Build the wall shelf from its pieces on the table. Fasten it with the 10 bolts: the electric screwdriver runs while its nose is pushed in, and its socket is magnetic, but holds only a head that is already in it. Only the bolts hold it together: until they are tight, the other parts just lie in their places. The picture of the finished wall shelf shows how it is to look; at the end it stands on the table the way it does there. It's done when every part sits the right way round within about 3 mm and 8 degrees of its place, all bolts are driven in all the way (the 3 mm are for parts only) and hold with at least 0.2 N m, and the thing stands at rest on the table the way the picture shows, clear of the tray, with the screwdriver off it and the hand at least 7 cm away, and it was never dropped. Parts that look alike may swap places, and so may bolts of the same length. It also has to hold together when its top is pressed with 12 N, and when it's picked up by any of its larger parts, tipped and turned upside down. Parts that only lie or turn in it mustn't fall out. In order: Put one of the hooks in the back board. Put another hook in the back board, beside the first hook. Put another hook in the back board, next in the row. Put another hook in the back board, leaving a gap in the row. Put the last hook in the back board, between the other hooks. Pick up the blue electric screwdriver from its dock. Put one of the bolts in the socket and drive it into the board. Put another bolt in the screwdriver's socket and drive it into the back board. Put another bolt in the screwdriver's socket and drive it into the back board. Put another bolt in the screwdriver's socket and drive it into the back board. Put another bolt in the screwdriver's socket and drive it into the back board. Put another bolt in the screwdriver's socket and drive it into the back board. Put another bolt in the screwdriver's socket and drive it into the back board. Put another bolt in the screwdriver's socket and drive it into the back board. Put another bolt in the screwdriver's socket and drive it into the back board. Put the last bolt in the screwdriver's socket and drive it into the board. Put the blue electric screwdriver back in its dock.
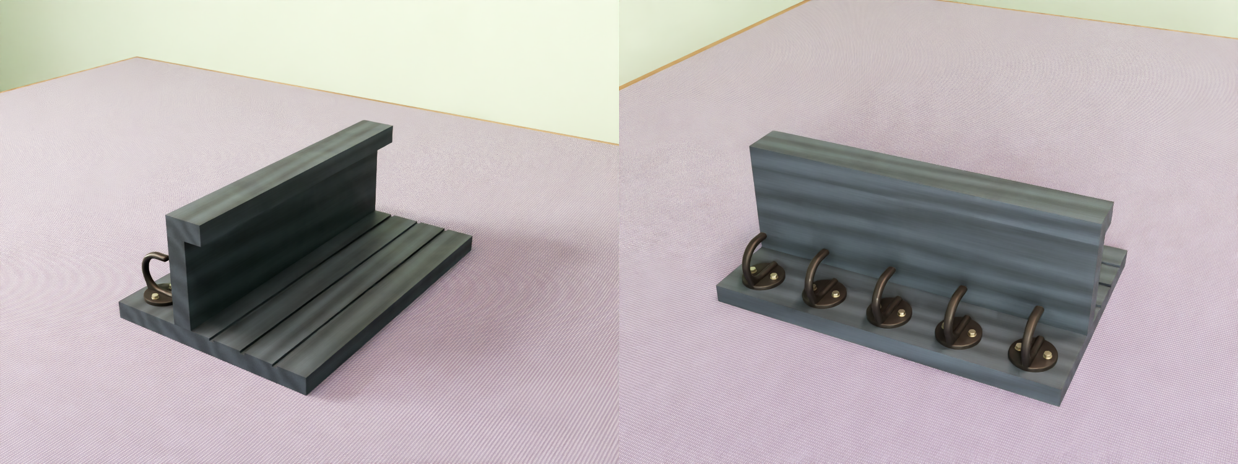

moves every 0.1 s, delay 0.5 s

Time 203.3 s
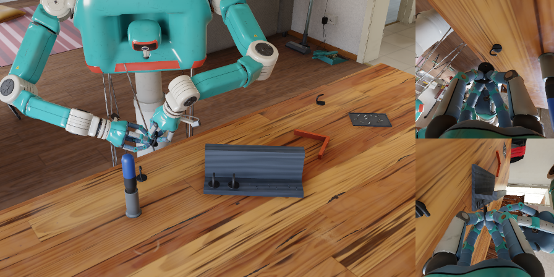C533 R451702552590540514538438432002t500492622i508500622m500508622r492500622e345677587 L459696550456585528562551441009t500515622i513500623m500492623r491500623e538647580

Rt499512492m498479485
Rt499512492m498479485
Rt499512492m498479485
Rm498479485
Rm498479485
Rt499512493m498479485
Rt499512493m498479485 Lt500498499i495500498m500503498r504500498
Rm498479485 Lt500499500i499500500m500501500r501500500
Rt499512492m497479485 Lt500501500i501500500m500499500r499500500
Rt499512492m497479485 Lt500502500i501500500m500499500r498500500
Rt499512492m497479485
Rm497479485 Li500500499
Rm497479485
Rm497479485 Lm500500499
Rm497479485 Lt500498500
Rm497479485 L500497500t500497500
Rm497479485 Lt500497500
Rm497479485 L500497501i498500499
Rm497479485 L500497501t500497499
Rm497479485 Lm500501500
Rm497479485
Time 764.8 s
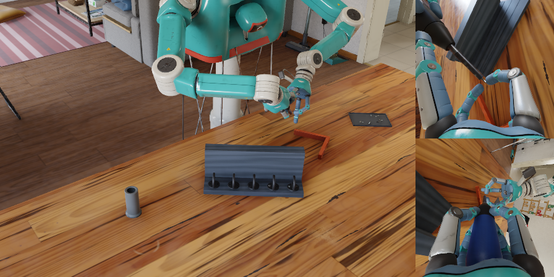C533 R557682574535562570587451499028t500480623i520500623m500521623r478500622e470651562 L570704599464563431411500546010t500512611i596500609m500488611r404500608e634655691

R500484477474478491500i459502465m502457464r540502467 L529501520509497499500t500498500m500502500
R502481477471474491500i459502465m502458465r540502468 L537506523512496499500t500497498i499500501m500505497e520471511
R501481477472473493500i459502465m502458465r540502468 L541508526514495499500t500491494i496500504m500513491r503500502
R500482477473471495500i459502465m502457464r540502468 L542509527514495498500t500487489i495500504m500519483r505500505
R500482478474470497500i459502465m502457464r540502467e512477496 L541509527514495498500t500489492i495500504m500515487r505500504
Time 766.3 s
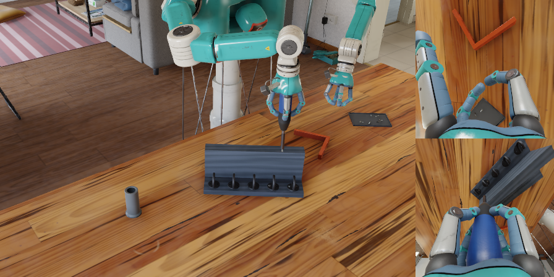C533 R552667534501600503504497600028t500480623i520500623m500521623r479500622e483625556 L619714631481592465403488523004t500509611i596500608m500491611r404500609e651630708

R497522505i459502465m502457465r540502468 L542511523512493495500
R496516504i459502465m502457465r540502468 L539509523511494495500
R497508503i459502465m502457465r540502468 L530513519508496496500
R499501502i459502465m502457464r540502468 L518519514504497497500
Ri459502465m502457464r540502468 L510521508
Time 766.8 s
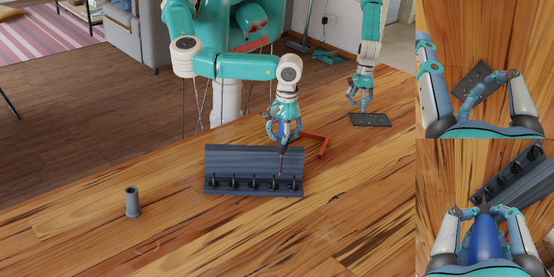C533 R552688535500600499498501600028t500480623i520500623m500521623r479500622e484634558 L644721644491599486401492507005t500509611i597500608m500491611r404500609e652627711

Ri459502465m502457465r540502468 L506519505
Ri459502465m502458465r540502468 L503511502
Ri459502465m502457465r540502468
Ri459502465m502457464r540502468
Ri459502465m502457464r540502468
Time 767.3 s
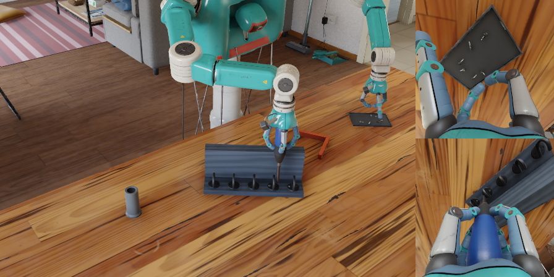C533 R551695536500600499498501600028t500480623i520500623m500521623r479500622e483638559 L660729654498600501400499498005t500509611i597500608m500491611r404500609e652631711

Ri459502465m502457465r540502468
Ri459502465m502457465r540502468
Ri459502465m502457464r540502468
Ri459502465m502457464r540502468
Ri459502465m502457464r540502468
Ri459502465m502457465r540502468
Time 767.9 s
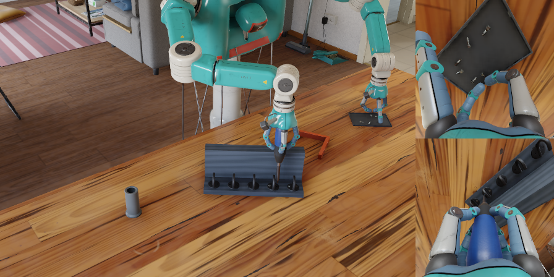C533 R551695536500600499498501600028t500480623i520500623m500521623r479500622e483638559 L662734654499600501400499498005t500509611i597500608m500491611r404500609e651635710

Ri459502465m502457465r540502468
Ri459502465m502457464r540502468
Ri459502465m502457464r540502468
Ri459502465m502457464r540502468
Ri459502465m502457465r540502468
Ri459502465m502457465r540502468
Ri459502465m502457464r540502468
Ri459502465m502457464r540502468
Ri459502465m502457464r540502468
Ri459502464m502457464r540502468
Ri459502464m502457464r540502468
Ri459502464m502457464r540502468
Ri459502464m502457464r540502468
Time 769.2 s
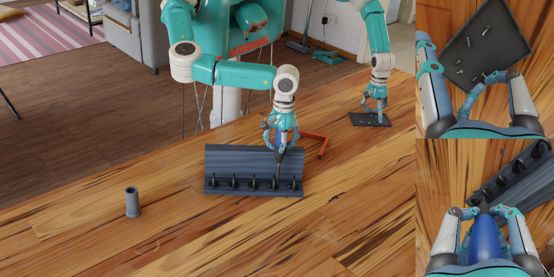C533 R551695536500600499498501600028t500480623i520500623m500521623r479500622e483638559 L662734654499600501400499498005t500509611i597500608m500491611r404500609e651635710

Ri459502464m502457464r540502468
Ri459502464m502457464r540502468
Ri459502464m502457464r540502468
Ri459502464m502457464r540502468
Ri459502464m502457464r540502468
Ri459502464m502457464r540502468
Ri459502464m502457464r540502468
Ri459502464m502457464r540502468
Ri459502464m502457464r540502468
Ri459502464m502457464r540502468
R499498500501500500500i459502464m502457464r540502468
R498500499i459502464m502457464r540502468
R498501500i459502464m502457464r540502468
R499502501i459502464m502457464r540502468
R500502502i459502464m502457464r540502468
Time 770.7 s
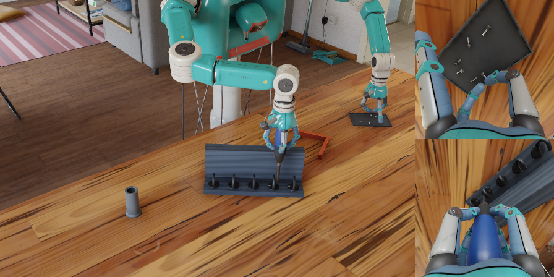C533 R551695536500600499498501600028t500480623i520500623m500521623r479500622e483638559 L662734654499600501400499498005t500509611i597500608m500491611r404500609e651635710

R500501501i459502464m502457464r540502468
R499500500i459502464m502457464r540502468
R499500501i459502464m502457464r540502468
R500501501i459502464m502457464r540502468
R500502501i459502464m502457464r540502468
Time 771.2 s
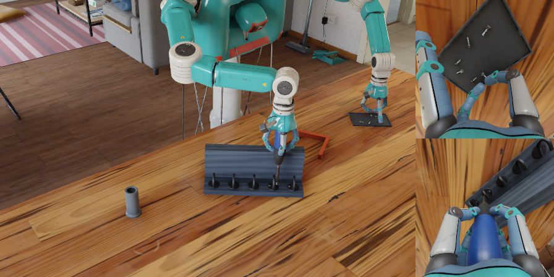C533 R551697536500600500498500600028t500480623i520500623m500521623r479500622e483639559 L662734654499600501400499498005t500509611i597500608m500491611r404500609e651635710

R499502500i459502464m502457464r540502468
R499502500i459502464m502457464r540502468
Ri459502464m502458464r540502468
Rt501532478i459502465m502458465r540502469
Ri459502465m502458465r540502469
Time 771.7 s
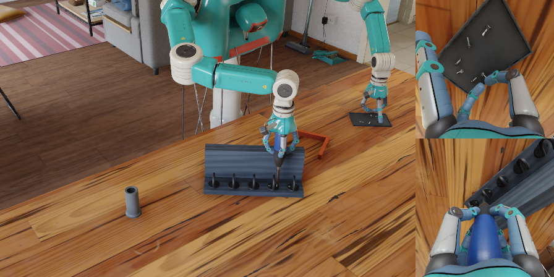C533 R551699536500600500498500600028t500480623i520500623m500521623r479500622e483640559 L662734654499600501400499498005t500509611i597500608m500491611r404500609e651635710

Ri459502464m502457464r540502468
Ri459502464m502457464r540502468
Ri459502464m502457464r540502468
Ri459502465m502458465r540502469
Ri459502465m502458465r540502469
Ri459502464m502457464r540502468
R499499501i459502464m502457464r540502468
Ri459502464m502457464r540502468
R499501501i459502465m502458465r540502469
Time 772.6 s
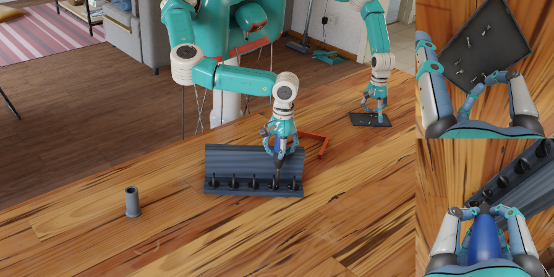C533 R551700535500600500498500600028t500480623i520500622m500521623r479500622e483641559 L662734654499600500400499498005t500509611i597500608m500491611r404500609e651635710

R499502501i459502465m502458465r540502469
R500503501i459502465m502458465r540502469
R500503500i459502465m502457465r540502469
R499503500i459502465m502458465r540502469
R499503501i459502465m502458465r540502469
Ri459502465m502458465r540502469
R498503502i459502465m502458465r540502469
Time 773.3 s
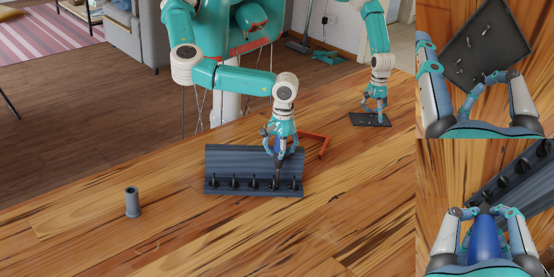C533 R551701536500600500498500600028t500480623i520500622m500521623r479500622e483641559 L662734655499600500400499498005t500509611i597500608m500491611r404500609e651635710

R498504502i459502465m502458465r540502469
Ri459502465m502458465r540502469
R498504501i459502465m502458465r540502469
Ri459502465m502458465r540502469
Ri459502465m502458465r540502469
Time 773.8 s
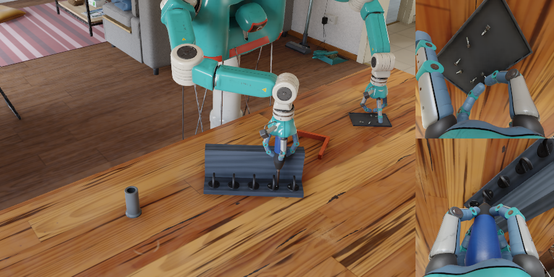C533 R552701535500600500498500600028t500480623i520500622m500521623r478500622e484641559 L662734655499600500400499498005t500509611i597500608m500491611r404500609e651635710

Ri459502465m502458465r540502469
Ri459502465m502458465r540502469
Ri459502465m502458465r540502469
Ri459502465m502458465r540502469
Ri459502465m502458465r540502469
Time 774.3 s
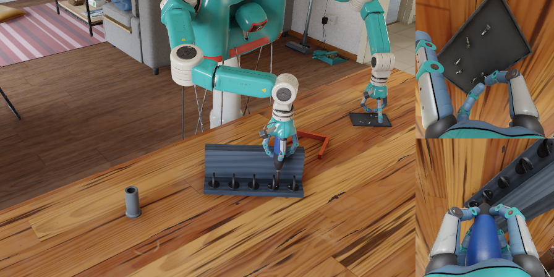C533 R551701536500600500498500600028t500480623i520500622m500521623r478500622e483641560 L662734655499600500400499498005t500509611i597500608m500491611r404500609e651635710

Ri459502465m502458465r540502469
R499503501i459502465m502458465r540502469
Ri459502465m502458465r540502469
Ri459502465m502458465r540502469
Ri459502465m502458465r540502469
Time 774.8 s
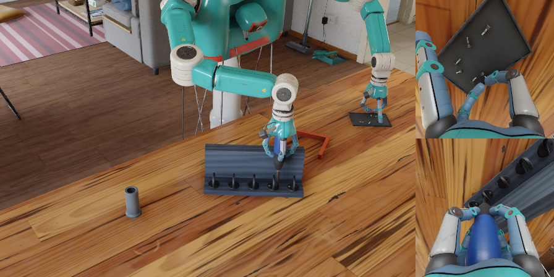C533 R551702536500600500498500600028t500480623i520500622m500521623r478500622e483641560 L662734655499600500400499498005t500509611i597500608m500491611r404500609e651635710

Ri459502465m502458465r540502469
Ri459502465m502458465r540502469
Ri459502465m502458465r540502469
Ri459502465m502458465r540502469
Ri459502465m502458465r540502469
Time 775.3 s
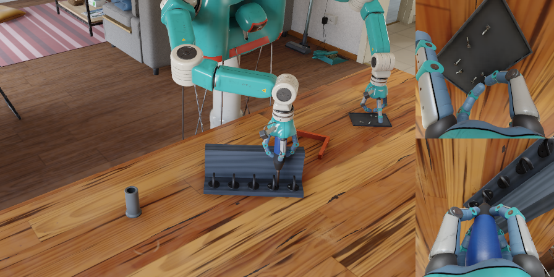C533 R551702535500600500498500600028t500480623i520500622m500521623r478500622e483641560 L662734655499600500400499498005t500509611i597500608m500491611r404500609e651635710

Ri459502465m502458465r540502469
Ri459502465m502458465r540502469
Ri459502465m502458465r540502469
Ri459502465m502458465r540502469
Ri459502465m502458465r540502469
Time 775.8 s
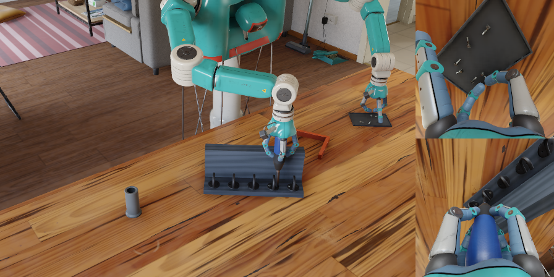C533 R551702535500600500498500600028t500480623i520500622m500521623r478500622e483641560 L662734655499600500400499498005t500509611i597500608m500491611r404500609e651635710

Ri459502465m502458465r540502469
Ri459502465m502458465r540502469
Ri459502465m502458465r540502469
Ri459502465m502458465r540502469 L499500500501500500500
Ri459502465m502458465r540502469 L499502500
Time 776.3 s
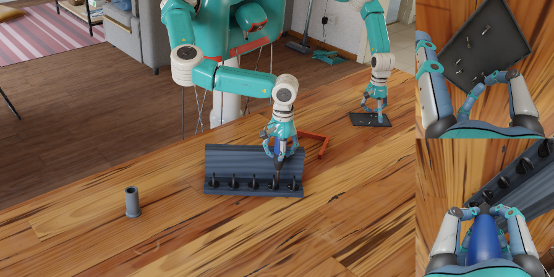C533 R551702536500600500498500600028t500480623i520500622m500521623r478500622e483642560 L662734655499600500400499498005t500509611i597500608m500491611r404500609e651635710

Ri459502465m502458465r540502469 L499504501500501500500
Ri459502465m502458465r540502469 L499504501
Ri459502465m502458465r540502469 L500503500
Ri459502465m502458465r540502469 L500503500
Ri459502465m502458465r540502469 L500503500
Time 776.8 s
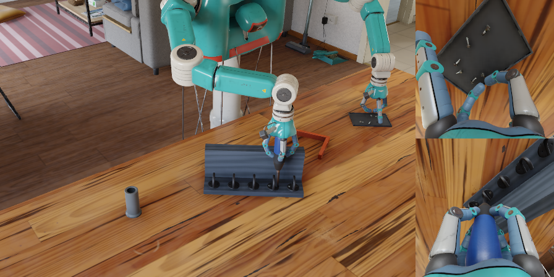C533 R551702536500600500498500600028t500480623i520500622m500521623r478500622e483642560 L661734654499600501400499498005t500509611i597500608m500491611r404500609e650635710

Ri459502465m502458465r540502469 L499502500
Ri459502465m502458465r540502469 L499501500
Ri459502465m502458465r540502469 L499501500
Ri459502465m502458465r540502469
R500498500500500500500i459502465m502458465r540502469
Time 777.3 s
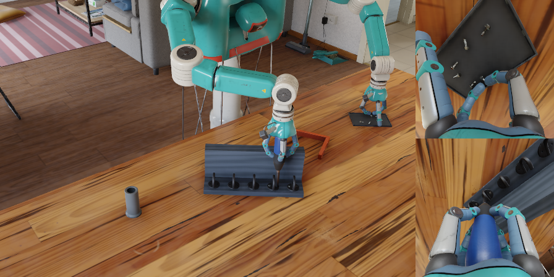C533 R551702535500600500498500600028t500480623i520500622m500521623r478500622e483642560 L661737655499600501400499499005t500509611i597500608m500491611r404500609e650638709

Ri459502465m502458465r540502469
Ri459502465m502458465r540502469
R499500501i459502465m502458465r540502469
Ri459502465m502458465r540502469
Ri459502465m502458465r540502469
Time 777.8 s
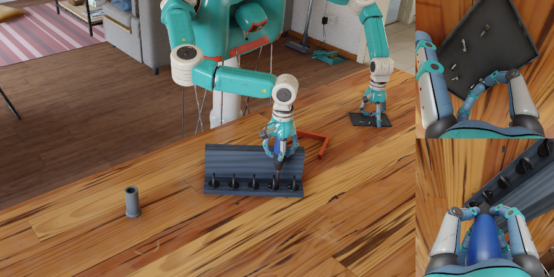C533 R551702536500600500498500600028t500480623i520500622m500521623r478500622e483642560 L661738655499600501400499499004t500509611i597500608m500491611r404500609e649639709

Ri459502465m502458465r540502469 Lm500500501
Ri459502465m502458465r540502469 Lt500501501
Ri459502465m502458465r540502469
Ri459502465m502458465r540502469
Ri459502465m502458465r540502469
Ri459502465m502458465r540502469 L499501501t500498500m500503500
Ri459502465m502458465r540502469 Lt500495500m500505500
Ri459502465m502458465r540502469
Ri459502465m502458465r540502469 Lt500499500m500501500
Ri459502465m502458465r540502469 Lt500499498i499500501m500503497r501500501
Ri459502465m502458465r540502469 Lt500498497i496500503m500505495r504500504
Ri459502465m502458465r540502469 Lt500498498i494500505m500505497r505500504
Ri459502465m502458465r540502469 L499498501t500497499r505500504
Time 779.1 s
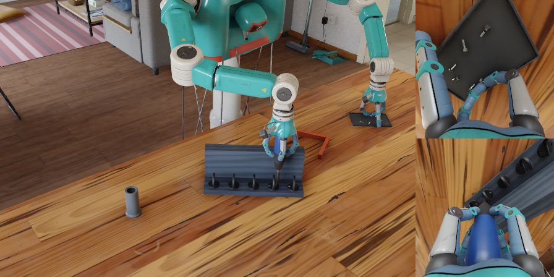C533 R551701535500600500498500600028t500480623i520500622m500521623r478500622e484641560 L661738654499600501400499499000t500507611i597500608m500494611r404500609e649639709

Ri459502465m502458465r540502469 L499495501i495500504r505500504
Ri459502465m502458465r540502469 L500493501t500497498i495500504m500505497r505500504
Ri459502465m502458465r540502469 L499491500i494500504m500506496r506500504
Ri459502465m502458465r540502469 L499489499r504500503
Ri459502465m502458465r540502469 L499489499
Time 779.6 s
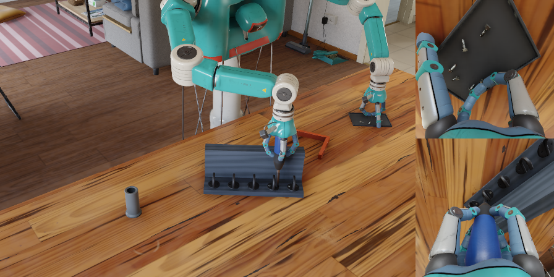C533 R551701535500600500498500600028t500480623i520500622m500521623r478500622e483641560 L661739655499600501400499499000t500506610i593500611m500494610r407500611e649639709

Ri459502465m502458465r540502469 L499492500i496500502r503500501
Ri459502465m502458465r540502469 Li496500502r501500500
Ri459502465m502458465r540502469 Li495500502
Ri459502465m502458465r540502469 Li495500502r504500502
Ri459502465m502458465r540502469 Lr505500503
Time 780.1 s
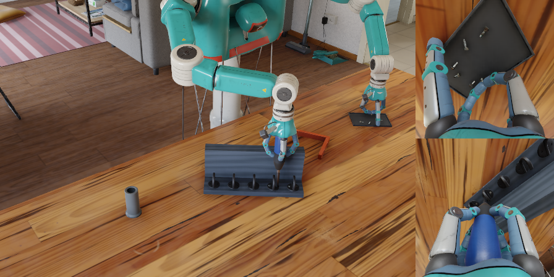C533 R552701535500600500498500600028t500480623i520500622m500521623r478500622e484641560 L661735654499600501400499499000t500506611i585500617m500495611r414500617e650636710

Ri459502465m502458465r540502469 Li498500501r506500503
Ri459502465m502458465r540502469
Ri459502465m502458465r540502469 Lm500505497
Ri459502465m502458465r540502469 Lt500497498i501500500m500504497
Ri459502465m502458465r540502469 Li502500499r498500499
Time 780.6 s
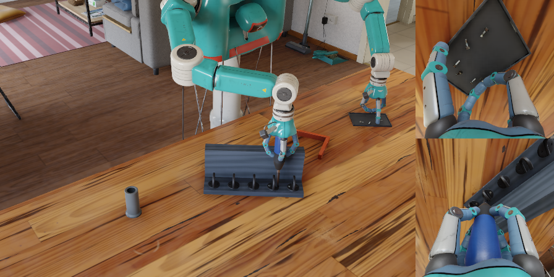C533 R552701535500600500498500600028t500480623i520500622m500521623r478500622e484641560 L661734654499600501400499499000t500506611i578500620m500495611r418500618e651635710

Ri459502465m502458465r540502469 Li503500499r497500498
Ri459502465m502458465r540502469 Lt500498499i504500498m500503498r496500498
Ri459502465m502458465r540502469 Li504500498r496500498
Ri459502465m502458465r540502469 Li504500498r496500498
Ri459502465m502458465r540502469 Lr497500498
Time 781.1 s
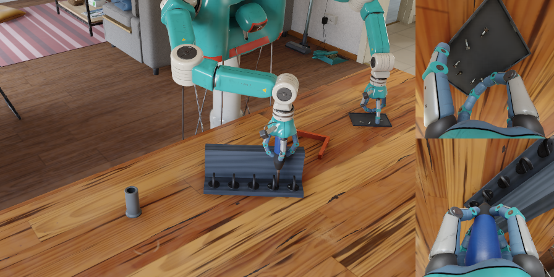C533 R552701535500600500498500600028t500480623i520500622m500521623r478500622e484641560 L661734654499600501400499499000t500506611i578500621m500495611r422500621e651635710

Ri459502465m502458465r540502469
Ri459502465m502458465r540502469 Li501500499r498500499
Ri459502465m502458465r540502469 Li501500499r498500499
Ri459502465m502458465r540502469
Ri459502465m502458465r540502469
Ri459502465m502458465r540502469 Li501500499
Ri459502465m502458465r540502469
Ri459502465m502458465r540502469
Ri459502465m502458465r540502469
Ri459502465m502458465r540502469
Ri459502465m502458465r540502469
Ri459502465m502458465r540502469
Ri459502465m502458465r540502469
Ri459502465m502458465r540502469
Ri459502465m502458465r540502469
Ri459502465m502458465r540502469
Ri459502465m502458465r540502469
Ri459502465m502458465r540502469
Ri459502465m502458465r540502469
Ri459502465m502458465r540502469
Ri459502465m502458465r540502469
Ri459502465m502458465r540502469
Ri459502465m502458465r540502469
Ri459502465m502458465r540502469
Ri459502465m502458465r540502469
Ri459502465m502458465r540502469
Ri459502465m502458465r540502469
Ri459502465m502458465r540502469
Ri459502465m502458465r540502469
Ri459502465m502458465r540502469
Ri459502465m502458465r540502469
Ri459502464m502458465r540502468
Ri459502464m502458465r540502468
Ri459502465m502458465r540502469
Ri459502465m502458465r540502469
Ri459502465m502458465r540502469
Ri459502464m502458465r540502468
Ri459502464m502458465r540502468
Ri459502464m502458465r540502468
Ri459502465m502458465r540502469
Ri459502465m502458465r540502469
Ri459502464m502458465r540502468
Ri459502464m502458465r540502468
Ri459502464m502458465r540502468
Ri459502465m502458465r540502469
Ri459502465m502458465r540502469
Ri459502465m502458465r540502469
Ri459502464m502458465r540502468
Ri459502464m502458465r540502468
Ri459502465m502458465r540502469
Ri459502465m502458465r540502469
Ri459502465m502458465r540502469
Ri459502464m502458465r540502468
Ri459502464m502458465r540502468
Ri459502465m502458465r540502469
Ri459502465m502458465r540502469
Ri459502465m502458465r540502469
Ri459502465m502458465r540502469
Ri459502465m502458465r540502469
Ri459502465m502458465r540502469
Rt501532477i459502465m502458465r540502469
Ri459502465m502458465r540502469
Ri459502464m502458465r540502468
Ri459502464m502458465r540502468
Ri459502465m502458465r540502469
Ri459502465m502458465r540502469
Ri459502465m502458465r540502469
Ri459502464m502458465r540502468
Ri459502464m502458465r540502468
Ri459502465m502458465r540502469
Ri459502465m502458465r540502469
Ri459502465m502458465r540502469
Ri459502464m502458465r540502468
Ri459502464m502458465r540502468
Ri459502465m502458465r540502469
Ri459502465m502458465r540502469
Ri459502465m502458465r540502469
Ri459502465m502458465r540502469
Ri459502465m502458465r540502469
Ri459502465m502458465r540502469
Ri459502465m502458465r540502469
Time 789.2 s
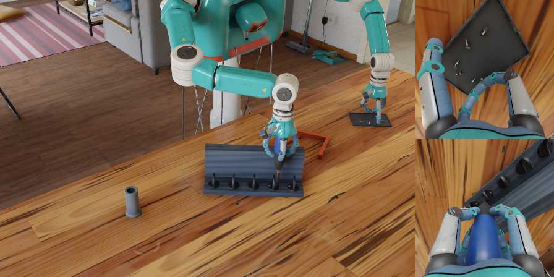C533 R552701535500600500498500600028t500480623i520500622m500521623r478500622e483641560 L661734654499600501400499499000t500506611i586500616m500495611r415500617e651635710

Ri459502465m502458465r540502469
Ri459502465m502458465r540502469
Ri459502465m502458465r540502469
Ri459502465m502458465r540502469
Ri459502465m502458465r540502469
Ri459502465m502458465r540502469
Ri459502465m502458465r540502469
Ri459502465m502458465r540502469
Ri459502465m502458465r540502469
Ri459502465m502458465r540502469
Ri459502465m502458465r540502469
Ri459502465m502458465r540502469
Ri459502465m502458465r540502469
Ri459502465m502458465r540502469
Ri459502465m502458465r540502469
Ri459502465m502458465r540502469
Ri459502465m502458465r540502469
Ri459502465m502458465r540502469
Ri459502465m502458465r540502469
Ri459502465m502458465r540502469
Ri459502465m502458465r540502469
Ri459502465m502458465r540502469
Ri459502465m502458465r540502469
Ri459502465m502458465r540502469
Ri459502465m502458465r540502469
Ri459502465m502458465r540502469
Ri459502465m502458465r540502469
Ri459502465m502458465r540502469
Ri459502465m502458465r540502469
Ri459502465m502458465r540502469
R499498501i459502465m502458465r540502469 L499493500
R499493501i459502465m502458465r540502469 L499484500
R499486501i459502465m502458465r540502469 L493479497499501500500
R501478500i459502465m502458465r540502469 L482479492496503502500
R502474499i459502465m502458465r540502469 L472482486493505503500
R502470499i459502465m502458465r540502469 L465486481490505504500
R502465499i459502465m502458465r540502469 L460489477489506505500
R503461500i459502465m502458465r540502469 L458490477489506505500
R501459502i459502465m502458465r540502469 L457490477489506505500
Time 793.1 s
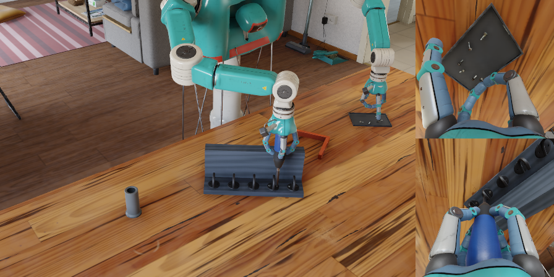C533 R551698535500600500498500600028t500480623i520500622m500521623r478500622e483640559 L659728653498600500400498500000t500506611i586500616m500495611r415500617e652632711

R499458503501500499500i459502465m502458465r540502469 L457489476488506504500
R498464505505500498500i459502465m502458465r540502469 L458489476488506504500e497502490
R497477512511501495500i459502465m502458465r540502469 L457489477488506504500t500498498
R496488517516501492500i459502465m502458465r540502469 L457489477488506503500
R495497520519501491500i459502465m502458465r540502469 L456488477488506503500
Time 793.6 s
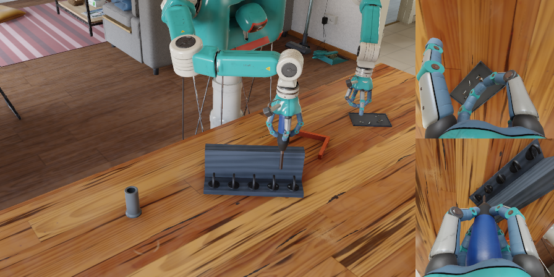C533 R553681535500600500498500600028t500480623i520500622m500521623r478500622e484633558 L638721641489598482401491512000t500506611i586500616m500495611r415500617e652629712

R496501523522502490500i459502465m502458465r540502469 L457487477488506503500
R495505525524502489500i459502465m502458465r540502469 L458489478488506502500
R494506526524502489500i459502465m502458465r540502469 L459490477487505502500
R494506525523501489500i459502464m502457464r540502468 L459490476487505502500
R496506525521501490500i459502464m502457464r540502468 L459489477488505502500
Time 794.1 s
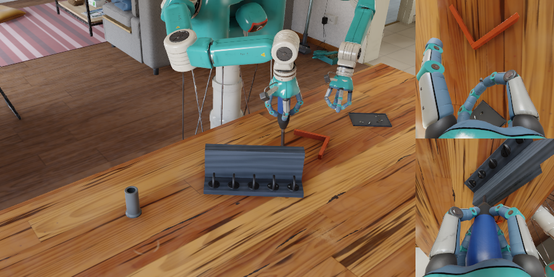C533 R552669541509598518498482598028t500480623i520500622m500521623r478500622e481629557 L614716627480590462404489526000t500506611i586500616m500495611r415500617e650632706

R499505524519501491500i459502465m502458465r540502469e488520506 L459488477488505502500
R501505523515501493500i459502465m502458465r540502469 L461487478487504501500
R504506520509500496500i459502464m502458464r540502468 L464488479488504501500e483521488
R506505518i459502464m502457464r540502468 L470490482490503501500
R507504516501500499500i459502464m502457464r540502468 L477494487492502501500
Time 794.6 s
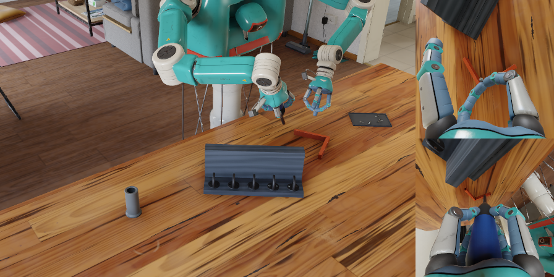C533 R550672555529577557493442581028t500480623i520500622m500521623r478500622e473640559 L591710613471578445408492538000t500506611i586500616m500495611r415500617e645641700

R506504515i459502464m502457464r540502468 L485497493495501501500
R504503512i459502465m502458465r540502469 L493498498
R502502508i459502465m502458465r540502469 L498498500t500498499
R502501506i459502464m502457464r540502468
R502500505i459502465m502457464r540502469
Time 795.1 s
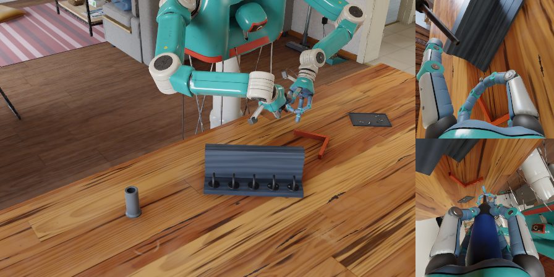C533 R552676566535562570488429569028t500480623i520500622m500521623r478500622e469649562 L572705601465565433411499545000t500506611i586500616m500495611r415500617e636653692

R501500505i459502464m502457464r540502468
R500500504i459502464m502458464r540502468
Ri459502465m502458465r540502469
Ri459502464m502457464r540502468
Ri459502464m502457464r540502468
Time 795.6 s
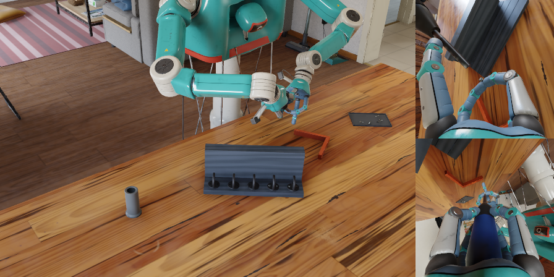C533 R554679571536562570488428569028t500480623i520500622m500521623r478500622e470652563 L569705600464563431411499546000t500506611i586500616m500495611r415500617e634656691

Ri459502464m502457464r540502468
Ri459502465m502458465r540502469
Ri459502465m502458465r540502469
Ri459502464m502457464r540502468
Ri459502465m502457464r540502469
Ri459502464m502457464r540502468
Ri459502465m502458465r540502469
Ri459502465m502458465r540502469
Ri459502464m502457464r540502468
Ri459502465m502457464r540502469
Ri459502464m502457464r540502468
Ri459502465m502458465r540502469
Ri459502465m502458465r540502469
Ri459502464m502457464r540502468
Ri459502465m502457464r540502469
Ri459502464m502457464r540502468
Ri459502465m502458465r540502469
Ri459502465m502458465r540502469
Ri459502464m502457464r540502468
Ri459502465m502457464r540502469
Ri459502464m502457464r540502468
Ri459502465m502458465r540502469
Ri459502465m502458465r540502469
Ri459502464m502457464r540502468
Ri459502465m502457464r540502469
Ri459502464m502457464r540502468
Ri459502464m502458464r540502468
Ri459502465m502458465r540502469
Ri459502464m502457464r540502468
Ri459502465m502457464r540502468
Ri459502464m502457464r540502468
Ri459502465m502458465r540502469
Ri459502465m502458465r540502469
Ri459502465m502457464r540502468
Ri459502465m502457464r540502469
Ri459502464m502457464r540502468
Ri459502464m502458464r540502468
Ri459502465m502458465r540502469
Ri459502464m502457464r540502468
R500498502i459502465m502457464r540502468
R501499505500501500500i459502465m502457464r540502468
R501501507i459502465m502458465r540502469
R501501506i459502464m502458464r540502468
R501501505i459502465m502457464r540502468
R501500504i459502465m502457464r540502468
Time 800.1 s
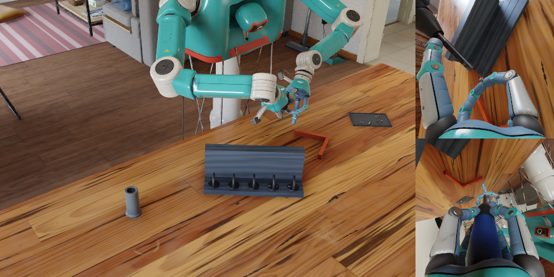C533 R555680572536562570488429569028t500480623i520500622m500521623r478500622e470652563 L570705600464563431411499546000t500506611i586500616m500495611r415500617e634656691

R501500503i459502464m502457464r540502468 L500497501
R501500502i459502464m502458464r540502468
R500500503i459502465m502458465r540502469
R500499503i459502465m502457464r540502468 L499498501
R500499503i459502465m502457464r540502468
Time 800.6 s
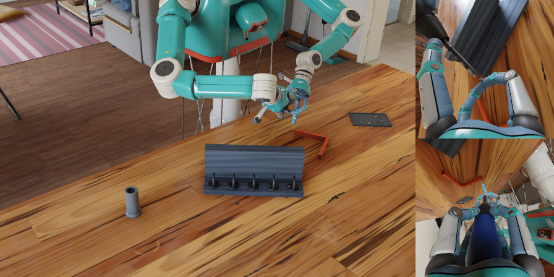C533 R556682575536562570489428569028t500480623i520500622m500521623r478500622e469654564 L570705600464563431411499546000t500506611i586500616m500495611r415500617e634656691

R500499503i459502464m502457464r540502468
R500499503502504504500i459502465m502458465r540502469
R500498502505509510500i459502465m502458465r540502469
R499498501507511513500i459502465m502457464r540502468
R499498501507511513500i459502465m502457464r540502468
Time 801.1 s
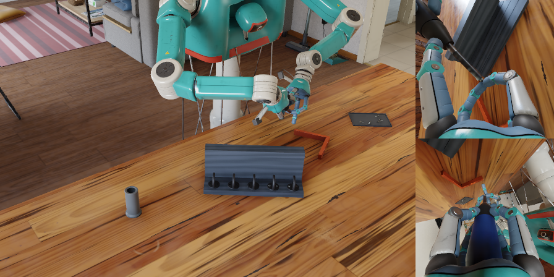C533 R557683576536562570489428569028t500480623i520500622m500521623r478500622e470655564 L570705600464563431411499546000t500506611i586500616m500495611r415500617e634656692

R499498501507512513500i459502465m502457464r540502468
R499497501507512513500i459502465m502458465r540502469
R499497501506512513500i459502465m502458465r540502469
R499497501506512514500i459502465m502457464r540502468
R499497501507511514500i459502465m502457464r540502468
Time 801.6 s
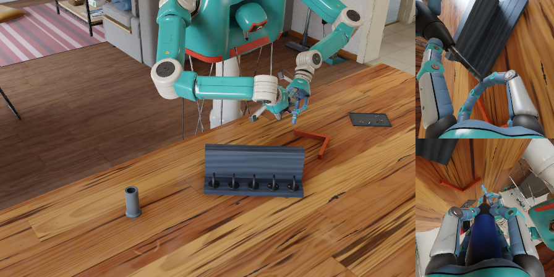C533 R557683576536561570508423563028t500480623i520500622m500521623r478500622e470654564 L570705600464563431411499546000t500506611i586500616m500494611r415500617e634656692

R499497501507511513500i459502465m502458464r540502468
R499497501507512513500i459502465m502458465r540502469e498493497
R499497500506512513500i459502465m502458465r540502469
R500497501506512513500i459502465m502457464r540502468
R500498502507512513500i459502465m502457464r540502468
